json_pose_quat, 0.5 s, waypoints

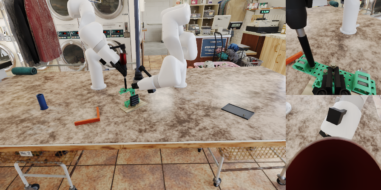R 394 -75 255, 3 66 -75, 100 -4 0, 30. L 380 -3 142, -47 -81 -34, -86 50 0, 3. Camera 1271 55 525, -89 -2 -45, 0 100 -3
{"right": {"position": [0.394, -0.075, 0.255], "rotation": [0.244, -0.674, -0.649, -0.254], "gripper": 0.030}, "left": {"position": [0.380, -0.003, 0.142], "rotation": [0.498, 0.406, -0.710, 0.288], "gripper": 0.003}}

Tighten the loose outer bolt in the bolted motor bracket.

{"right": {"position": [0.408, -0.091, 0.274], "rotation": [0.245, -0.674, -0.649, -0.254], "gripper": 0.000}, "left": {"position": [0.379, -0.001, 0.138], "rotation": [0.496, 0.408, -0.712, 0.285], "gripper": 0.000}}
